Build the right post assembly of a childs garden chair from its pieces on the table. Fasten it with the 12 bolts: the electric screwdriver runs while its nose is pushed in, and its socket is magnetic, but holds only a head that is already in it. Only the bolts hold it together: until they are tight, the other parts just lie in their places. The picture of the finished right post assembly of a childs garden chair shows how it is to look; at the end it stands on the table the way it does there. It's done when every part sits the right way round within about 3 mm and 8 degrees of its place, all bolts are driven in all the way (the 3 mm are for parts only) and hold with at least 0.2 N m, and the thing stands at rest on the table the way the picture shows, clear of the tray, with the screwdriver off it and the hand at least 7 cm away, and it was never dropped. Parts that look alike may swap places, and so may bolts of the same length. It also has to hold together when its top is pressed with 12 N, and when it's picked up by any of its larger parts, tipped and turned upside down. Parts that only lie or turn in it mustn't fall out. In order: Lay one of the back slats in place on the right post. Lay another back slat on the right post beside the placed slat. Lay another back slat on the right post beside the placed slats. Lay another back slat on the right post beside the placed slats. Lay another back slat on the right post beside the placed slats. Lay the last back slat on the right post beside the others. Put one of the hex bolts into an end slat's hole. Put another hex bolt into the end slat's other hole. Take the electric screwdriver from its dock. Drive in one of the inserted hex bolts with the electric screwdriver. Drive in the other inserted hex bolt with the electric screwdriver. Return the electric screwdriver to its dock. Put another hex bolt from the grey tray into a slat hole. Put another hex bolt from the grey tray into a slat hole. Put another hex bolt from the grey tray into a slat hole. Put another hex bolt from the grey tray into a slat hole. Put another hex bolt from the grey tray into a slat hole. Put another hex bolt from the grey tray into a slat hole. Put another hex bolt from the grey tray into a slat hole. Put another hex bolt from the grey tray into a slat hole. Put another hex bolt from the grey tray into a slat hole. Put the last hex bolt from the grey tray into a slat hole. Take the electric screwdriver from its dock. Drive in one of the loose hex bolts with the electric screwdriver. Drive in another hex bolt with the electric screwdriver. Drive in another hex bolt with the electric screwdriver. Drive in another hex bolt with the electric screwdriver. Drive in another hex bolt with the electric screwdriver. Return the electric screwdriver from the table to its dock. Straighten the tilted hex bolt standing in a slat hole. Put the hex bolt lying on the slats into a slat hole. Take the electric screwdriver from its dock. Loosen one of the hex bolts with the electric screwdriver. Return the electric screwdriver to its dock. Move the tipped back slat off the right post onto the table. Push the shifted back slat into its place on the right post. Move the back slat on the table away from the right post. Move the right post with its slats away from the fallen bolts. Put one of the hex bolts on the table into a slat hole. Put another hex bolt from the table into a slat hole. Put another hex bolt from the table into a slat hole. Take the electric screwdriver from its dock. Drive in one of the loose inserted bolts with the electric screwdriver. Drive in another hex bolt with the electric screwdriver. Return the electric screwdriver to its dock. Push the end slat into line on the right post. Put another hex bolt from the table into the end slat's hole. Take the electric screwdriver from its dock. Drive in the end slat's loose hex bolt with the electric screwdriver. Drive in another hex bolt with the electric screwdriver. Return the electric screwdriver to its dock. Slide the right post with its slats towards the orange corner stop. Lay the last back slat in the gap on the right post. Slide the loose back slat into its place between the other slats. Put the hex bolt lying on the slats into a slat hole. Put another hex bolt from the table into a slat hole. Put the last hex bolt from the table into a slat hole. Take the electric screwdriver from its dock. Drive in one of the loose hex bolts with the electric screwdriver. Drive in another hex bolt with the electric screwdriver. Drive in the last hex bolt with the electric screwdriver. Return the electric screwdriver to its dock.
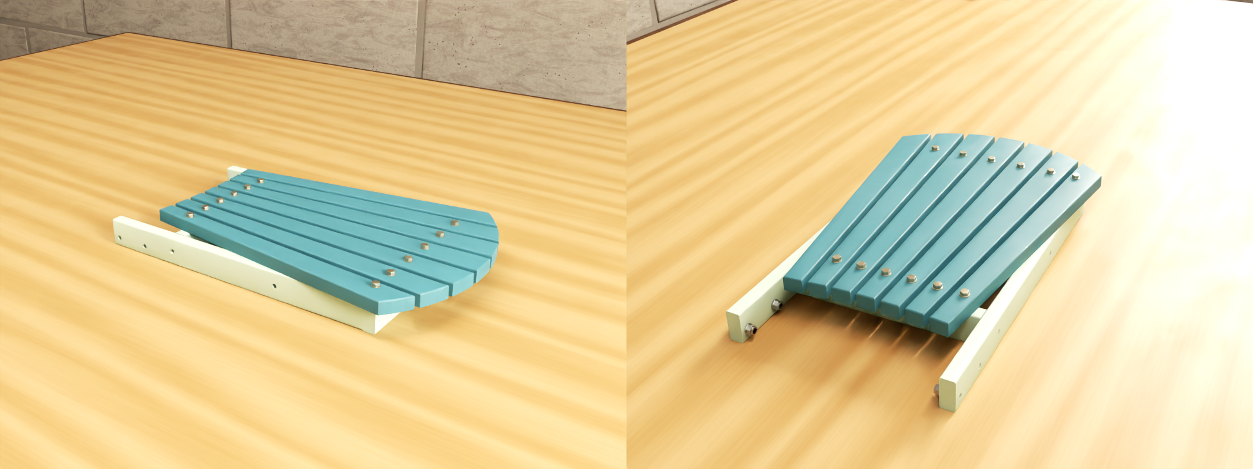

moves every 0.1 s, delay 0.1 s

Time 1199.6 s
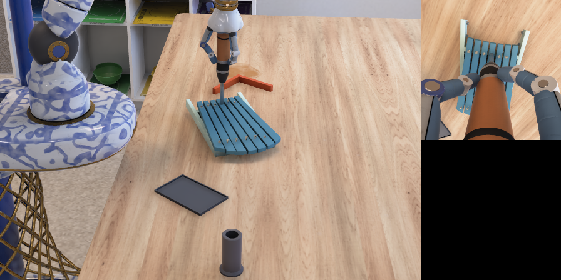C529 R510680686496600506600504495030t500476645i525503646m491517642e454574644

Rt498523488
Rt498523488
Rt498523488i479493491m516480485
Rt498523488
Rt498523488i479494491
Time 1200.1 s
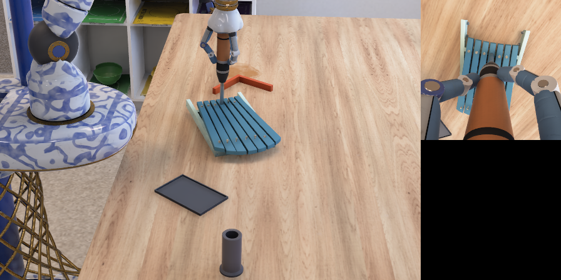C529 R510680686496600506600504495030t500476645i525503646m491517642e454574644

Rt498523488m516479485
Rt498523488
Rt498523488
Rt498523488
Rt498523488
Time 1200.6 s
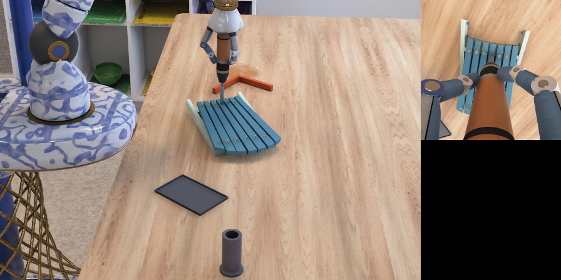C529 R510680686496600506600504495030t500476645i525503646m491517642e454574644

Rt498523488
Rt498523488
Rt498523488
Rt498523488
Rt498523488i479495491
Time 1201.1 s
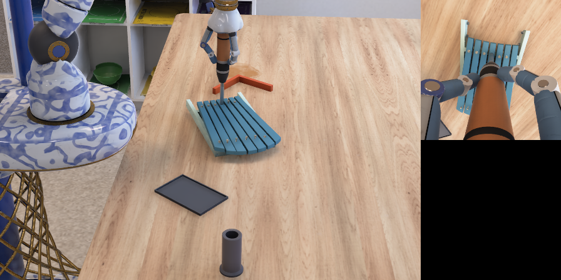C529 R510680686496600506600504495030t500476645i525503646m491517642e454574644

Rt498523488
Rt498523488m516478484
Rt498523488
Rt498523488
Rt498523488
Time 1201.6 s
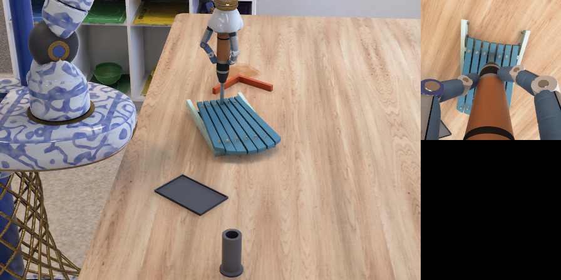C529 R510680686496600506600504495030t500476645i525503646m491517642e454574644

Rt498523488
Rt498523488
Rt498523488
Rt498523488
Rt498523488
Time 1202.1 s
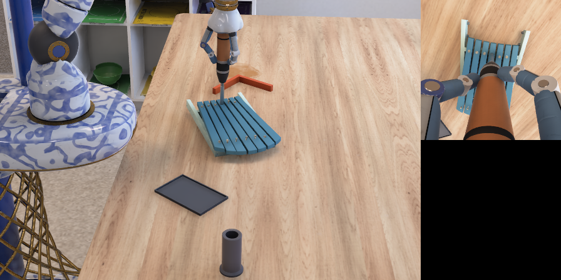C529 R510680686496600506600504495030t500476645i525503646m491517641e454574644

Rt498523488
Rt498523488m515478485
Rt498523488
Rt498523488
Rt498523488i478496492
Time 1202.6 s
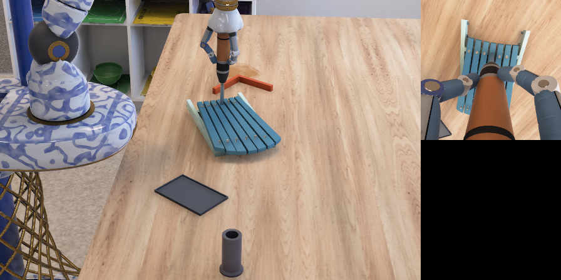C529 R510680686496600506600504495030t500476645i525504646m491517641e454574644

Rt498523488
Rt498523488i478496491
R500499499t498523488m515477485
R500500499t498523488
R500500499t498523488
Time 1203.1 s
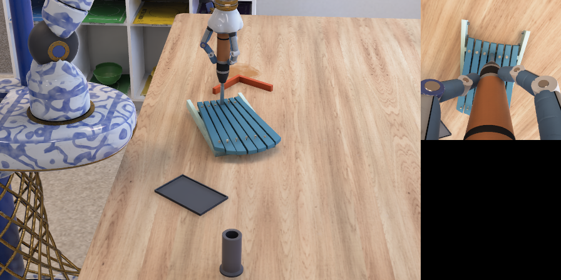C529 R510680686496600506600504495030t500476645i526504646m491517641e454574644

R500500499t498523488
R499501499t498523488
Rt498523488
R500501498t498523488
Rt498523488
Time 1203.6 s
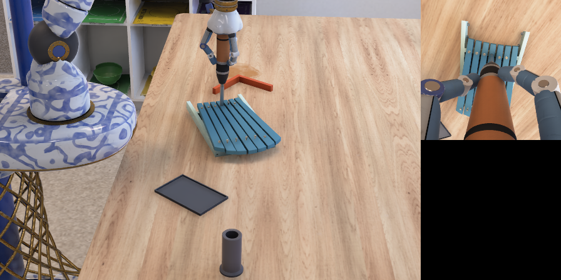C529 R509681687496600506600504495030t500476645i526504646m491517641e454575645

R500501498t498523488
R500501498t498523488
R500501498t498523488
R500501498t499523488
R500501498t499523488
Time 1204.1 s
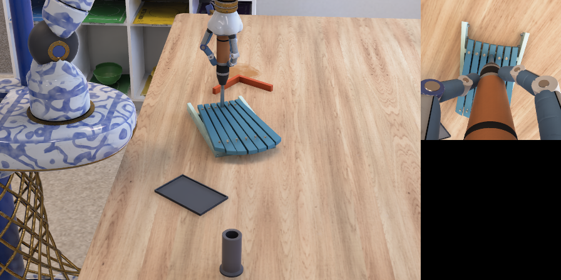C529 R509682687496600506600504495030t500476645i526504646m492517641e454575645

R500501498t499523488i477495490
R500501497t499523488m514478486
Rt499523488i476495490
R500500498t499523488
R500500498t499523488
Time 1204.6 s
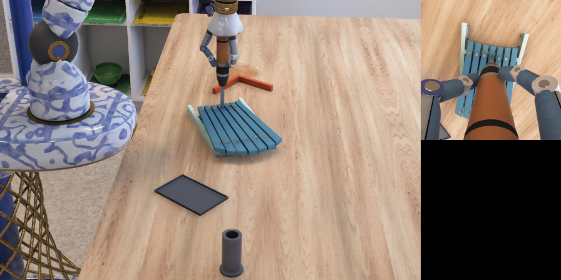C529 R509683687496600506600504495030t500476645i526504646m492517641e455575645

R500501498t499523488
Rt499523488
Rt499523488
R501500498t499523488
Rt499523488m513478487
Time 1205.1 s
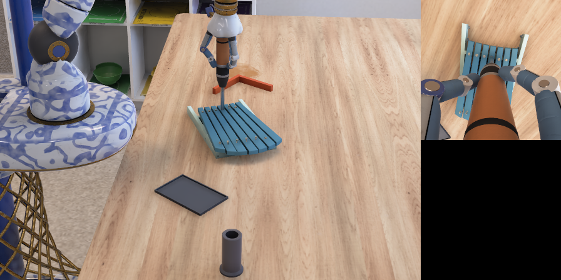C529 R509683687496600506600504495030t500476645i526504646m492517641e455575645

R501501498t499523488
Rt499523488i475495489
R500498499t499522488
Rt499523488
Rt499523488
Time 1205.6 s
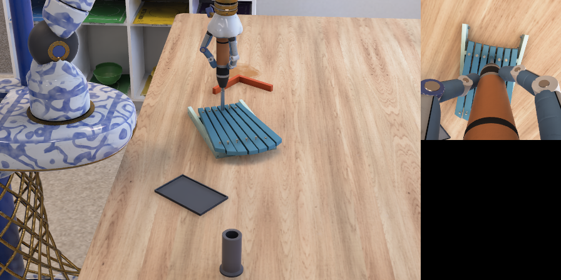C529 R509683687496600506600504495030t500476645i526505646m491516641e455576645

R500499498t499523488i475494489
Rt499523488m513479488
Rt499523488
Rt499523488
Rt499523488
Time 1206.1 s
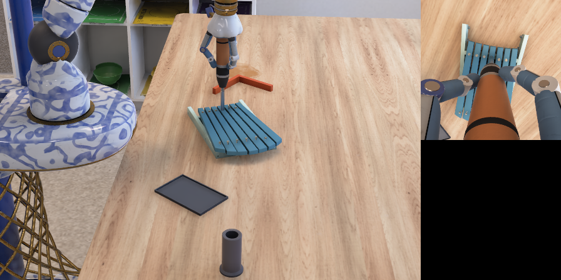C529 R509683687496600506600504495030t500476645i526505646m491516641e455575645

Rt499523488
Rt499523488
Rt499523488i475494488
Rt499523488
R501499497t499523488
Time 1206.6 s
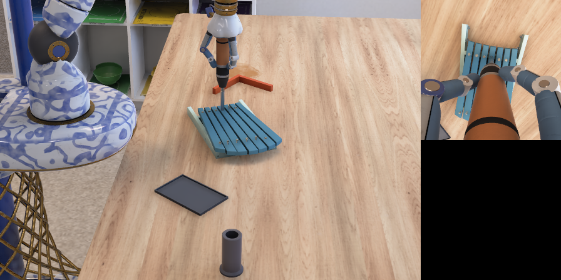C529 R509683687496600506600504495030t500477645i526505646m491516641e455575645

Rt499522488i474493488
Rt499522488
Rt499523488
Rt499522489
Rt499522489m513480488
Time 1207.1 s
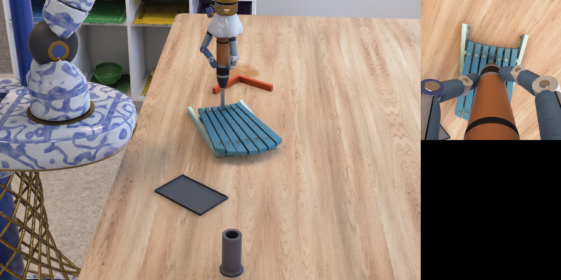C529 R509683686496600506600504495030t500476645i526505646m491516641e455575645

Rt499522488
R500499498t499522488
Rt499522489
Rt499522488
Rt499522488i474492487
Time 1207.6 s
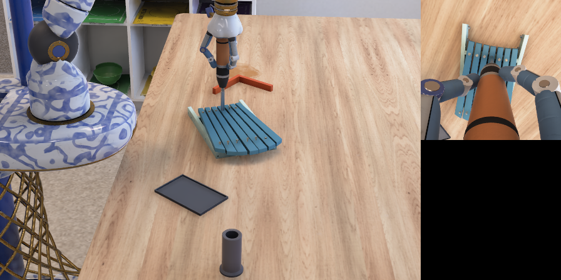C529 R509683686496600506600504495030t500477645i526505646m491516641e455575645

Rt499522488
Rt499522489m513481489
Rt499522489
Rt499522489i473492487
Rt499522489
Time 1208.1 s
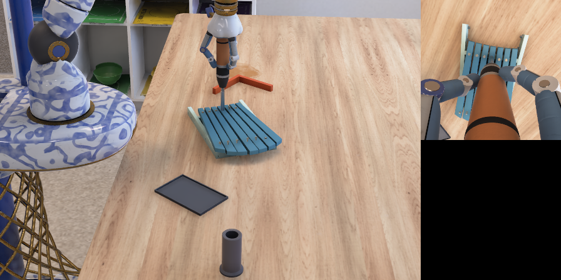C529 R509683686496600506600504495030t500477645i526505646m491516641e455575645

Rt499522489
Rt499522489
Rt499522489
Rt499522489
Rt499522489
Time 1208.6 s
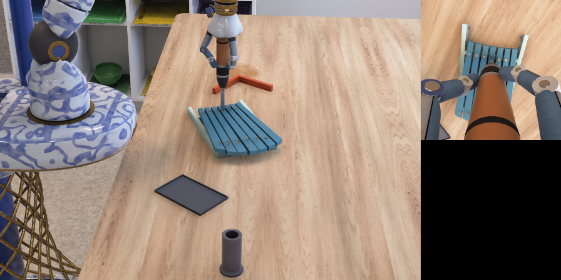C529 R509683686496600506600504495030t500477645i526505646m491516641e455575645

Rt499522489i473491486m513482489
Rt499522489
Rt499522489
Rt499521489
Rt499521489
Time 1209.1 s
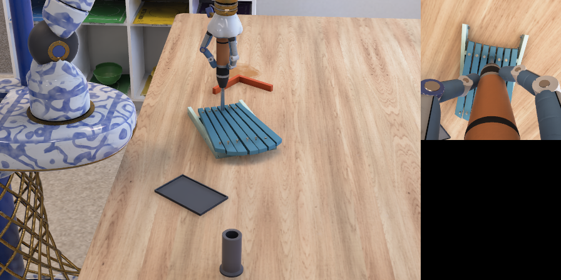C529 R509683686496600506600504495030t500477645i526505646m491516641e455575645

Rt499521489i472491486
Rt499521489
Rt499521489
Rt499521489
Rt499521489m513483489
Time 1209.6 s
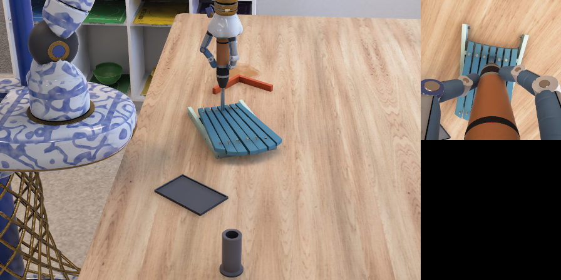C529 R509683686496600506600504495030t500477645i526505646m491516641e455575645

Rt499521489
Rt499521489
Rt499521489i472491485
Rt499521489
Rt499521489
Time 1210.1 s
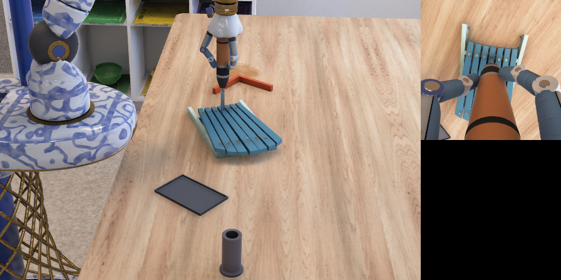C529 R509683686496600506600504495030t500477645i526505646m491516641e455575645

Rt499521489m514483490
Rt499521489
Rt499521490
Rt499521490
Rt498521490m514484490
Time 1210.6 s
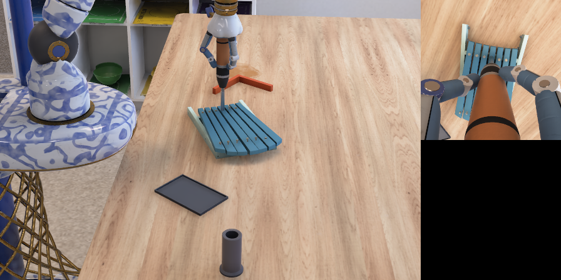C529 R509683686496600506600504495030t500477645i526505646m491516642e455575645

Rt498521490
Rt498521490
Rt498521490i471490485
Rt498521490
Rt498521490
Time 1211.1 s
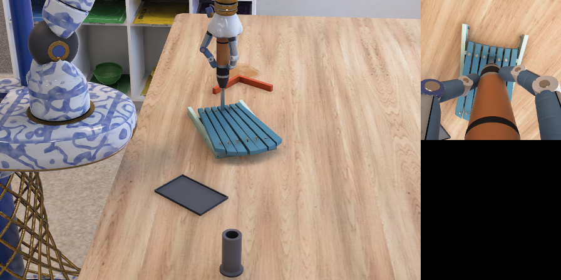C529 R509683686496600506600504495030t500477645i526505646m491516642e455575645

Rt498521490
Rt498521490
Rt498521490
Rt498521490
Rt498520489
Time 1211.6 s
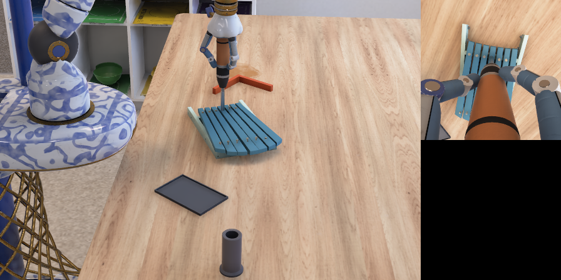C529 R509683686496600506600504495030t500477645i526505646m491517642e455575645

Rt498520489i471490484
Rt498520490
R501499499500500499500t498520490m514484489
Rt498520490
R500499500501500498500t498520490
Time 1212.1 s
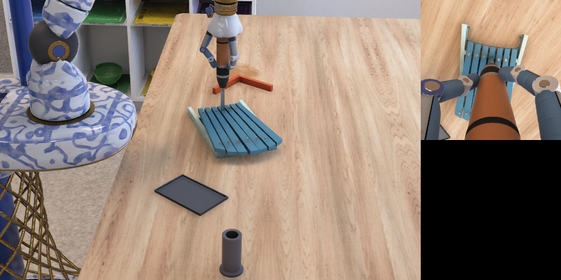C529 R509683687497600506600503495030t500477645i526505646m491517642e455575645

R500499501501500498500t498520490
R500499501501500498500t498520490m515485489
R500499502501500498500t498520490
R500499502501500498500t498520490
Rt498520490
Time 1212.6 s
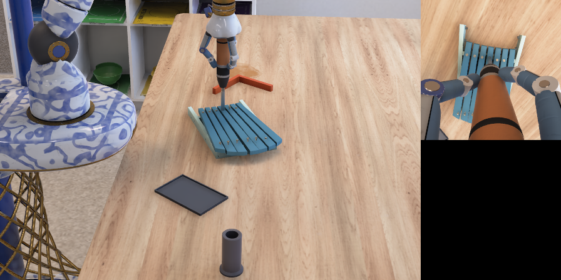C529 R509683687500600508600500495030t500477644i525505646m490517642e453574645

Rt498520491
Rt498519491
Rt498519491
Rt498519491
Rt498519491
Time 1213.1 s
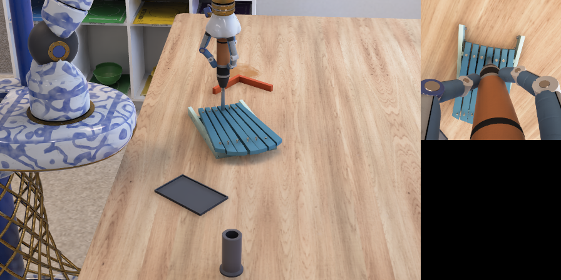C529 R509683687501600508600500495030t500477644i525505646m490517642e453574645

Rt498519491
Rt498519491
Rt498519491
Rt498519491
Rt498519491m516484488
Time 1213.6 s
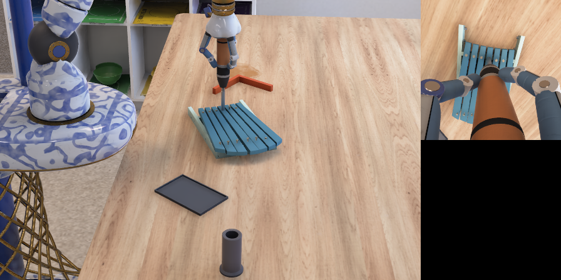C529 R509683687501600508600500495030t500477644i525505646m490518642e453574645

Rt498519491
Rt498519491
Rt498519491
Rt498519491m517484488
R500499500t498519491
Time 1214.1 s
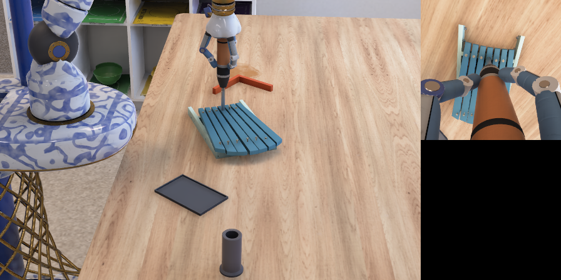C529 R509683687501600508600500495030t500477644i525505646m490518642e453574645

Rt498519491
Rt498519491
Rt498519491i473490485
Rt498519491
Rt498519491
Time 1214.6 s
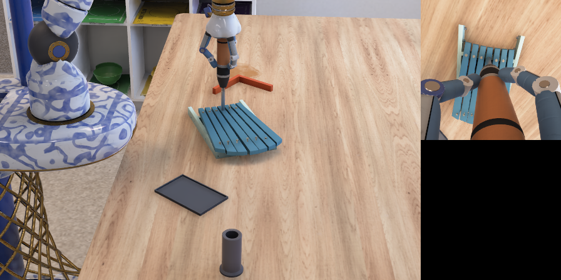C529 R509683687501600508600500495030t500477644i525505646m490518642e453574645

Rt498519491m517483487
Rt498519491
Rt498519491
Rt498519491
R500500500t499513494i481493491m513488492
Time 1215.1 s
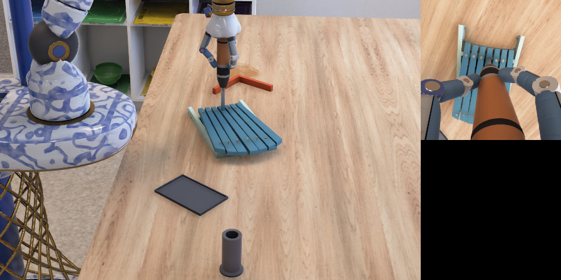C529 R509683687501600508600500495030t500477644i525505646m491518642e453574645

Rt500504499i494498498m504496498
Rt500499500i500501500m499500500
R501501501t500499500i501501500m499500500
Rt500499500i501501500m498501500
Rt500498500i502501500m498501500
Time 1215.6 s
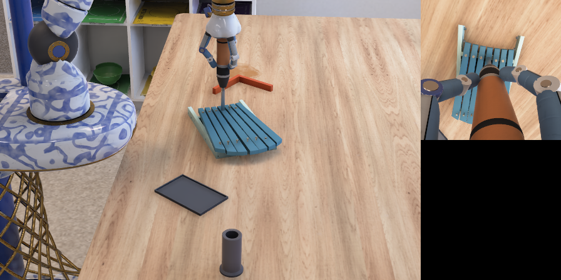C529 R510683687501600508600500495034t500474645i527506646m489520642e453574645

R500500500i502502500m498501500
Rt500499499
Ri501501500
Rt500499500i501503500m495499501
Rt500499501i500504500m492498502
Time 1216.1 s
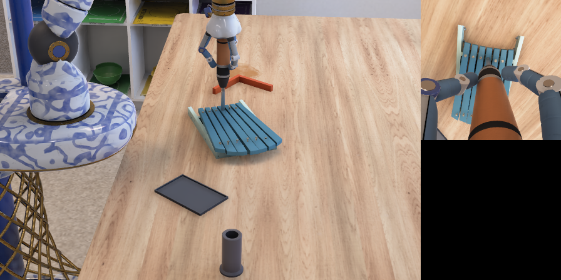C529 R510683687501600508600500495038t500473644i529508646m487521643e453574645

Rt500498502i499505501m491497503
Rt500498502i499505501m492497503
Rt500498501i499504500m494498502
hold
Rt500499500m497499501
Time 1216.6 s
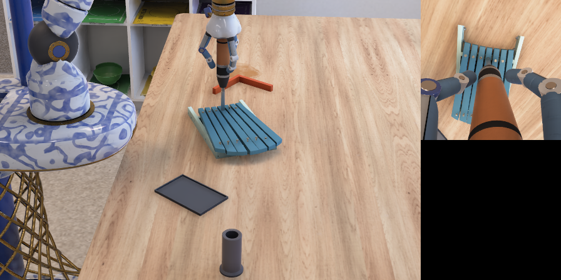C529 R510683687501600508600500495044t500470647i527514647m475516646e453574645

hold
hold
hold
hold
hold
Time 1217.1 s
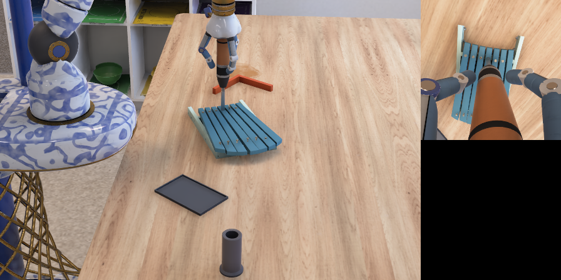C529 R510683687501600508600500495046t500469647i527515646m473515647e453574645

hold
hold
hold
hold
hold
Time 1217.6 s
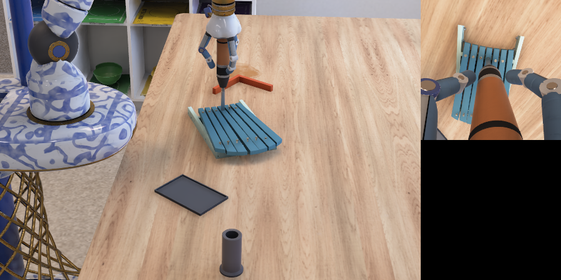C529 R510683687501600508600500495046t500469647i527515646m473515647e453574645

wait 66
Rt500497500i502502500m498501499
Rt500493500i506504500m494503499
Rm494503500
hold
hold
Rt500499500
hold
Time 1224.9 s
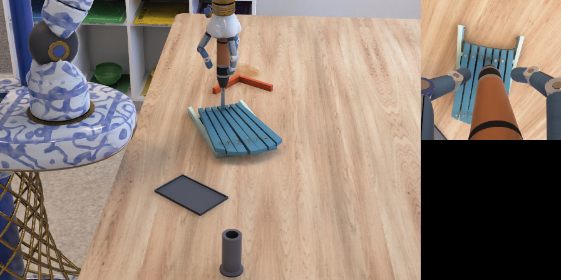C529 R510683687501600508600500495060t500462647i533519646m467519647e453574645

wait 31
R500500499
hold
hold
R500500500
R500501500
hold
R500501500
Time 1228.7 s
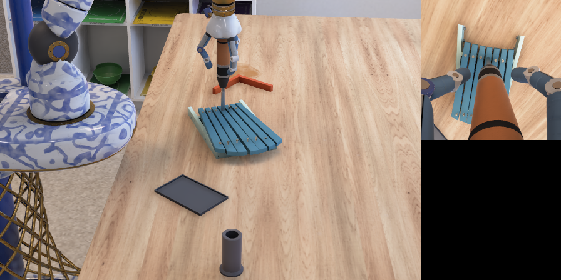C529 R510684687501600508600500495060t500462647i533519646m467519647e453574645

hold
R500501500
hold
R500501500
R500500500
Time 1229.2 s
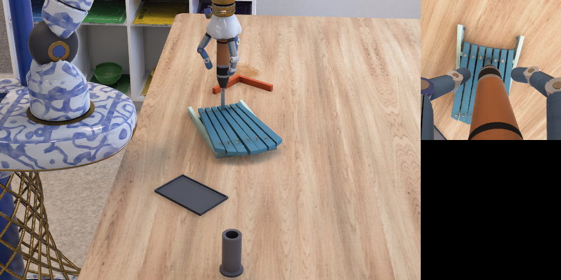C529 R510684687501600508600500495060t500462647i533519646m467519647e454575645

hold
hold
R500500500
hold
hold
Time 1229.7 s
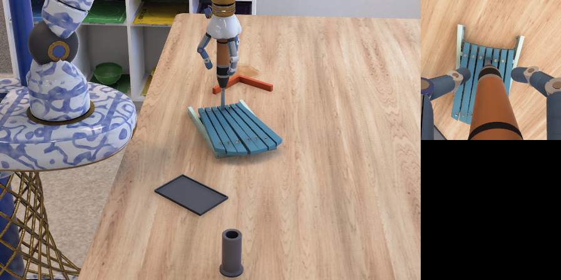C529 R510684687501600508600500495060t500462647i533519646m467519647e454575645

hold
Rt500502500i499500500m502499500
Rt500505500i496498500m504498500
hold
Rt500501500i498499500
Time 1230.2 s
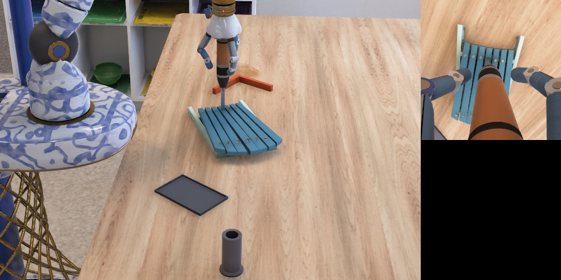C529 R510684687501600508600500495054t500465647i531518646m470517647e454575645

Rt500507498i491495498m510495497
Rt500514496i483490494m518490493
Rt500522492i474485488m526485487
Rt500521492i476486487m524486487
Rt500520492i477486487
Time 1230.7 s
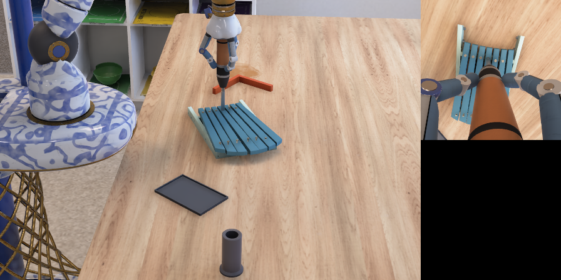C529 R510684687501600508600500495030t500475644i521512644m482510643e454575645

Rm520488489
hold
Rt500519491
hold
hold
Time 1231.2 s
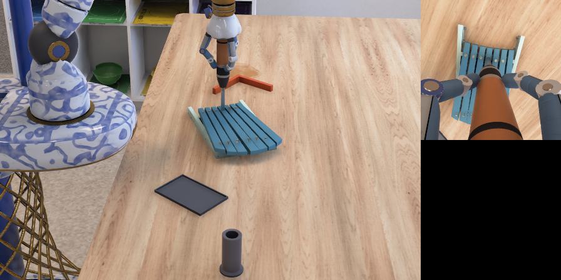C529 R510684687501600508600500495029t500476645i520512644m483510643e454575645

hold
hold
hold
hold
Ri477485487
